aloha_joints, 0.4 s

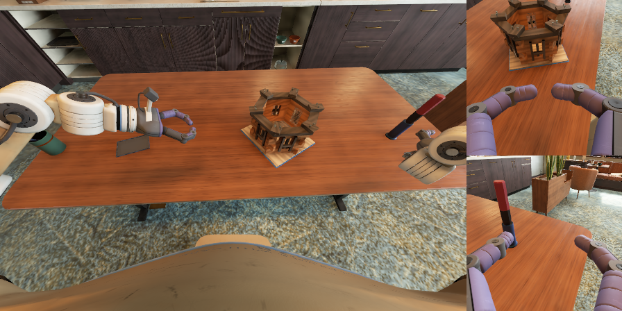R joints 81 74 -106 105 -70 -88 -86, 402 -667 219, 49 -85 -21, -87 -50 0, 75, tips 0 -46 146, 0 45 146. L joints 50 49 -36 121 -60 -4 168, 423 113 268, 36 -79 -50, -91 -41 0, 15, tips 0 16 130, 0 -15 130. Torso joints 496. Base. Head 0 55. Camera 93 -2 594, 57 0 -82, 0 -100 0
[0.864, 0.852, -0.628, 2.111, -1.044, -0.064, 2.928, 0.12, 0.000, 0.016, 0.130, 0.000, -0.015, 0.130, 1.417, 1.284, -1.845, 1.838, -1.219, -1.527, -1.503, 0.59, 0.000, -0.046, 0.146, 0.000, 0.045, 0.146, 0.496, 0.000, 0.000, 0.000, 0.000, 0.961]

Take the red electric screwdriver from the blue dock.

[0.870, 0.845, -0.631, 2.119, -1.049, -0.074, 2.937, 0.12, 0.000, 0.016, 0.130, 0.000, -0.015, 0.130, 1.433, 1.285, -1.868, 1.840, -1.221, -1.524, -1.489, 0.59, 0.000, -0.046, 0.146, 0.000, 0.046, 0.146, 0.496, -0.011, -0.053, 0.069, 0.001, 0.961]
